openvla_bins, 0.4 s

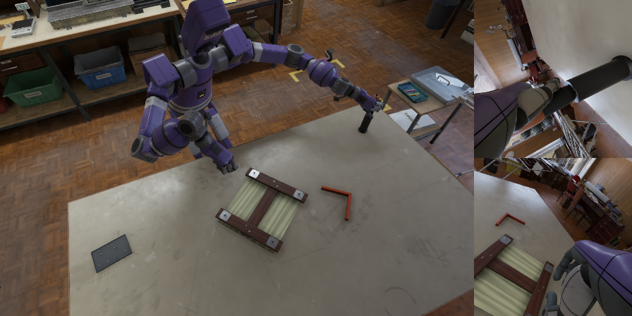R -46 38 1020, 5 61 79, 83 42 -37, 11, tips 18 29 106, 18 66 108, 6 43 74, -10 40 66. L 703 -274 1380, 88 -10 46, -35 -80 49, 0, tips 62 -98 78, 21 -53 93, 5 -47 87, -12 -47 83. Base. Camera 1119, -5 -61 -79

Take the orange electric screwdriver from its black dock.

128 128 128 128 128 128 28 128 128 128 128 128 128 128 128 128 128 128 128 128 128 126 128 128 128 0 128 128 128 128 129 127 128 129 127 128 129 128 128 128 128
